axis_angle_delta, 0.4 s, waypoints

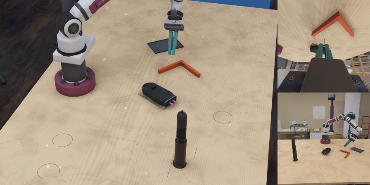R 367 218 91, 6 -64 -76, 100 3 6, 6. Camera 686 -1460 1160, -21 77 -60, 96 26 -1

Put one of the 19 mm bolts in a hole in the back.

position: 1.9 -11.9 1.2; rotation: -0.99 -0.03 0.14 27.9; gripper: 0.0
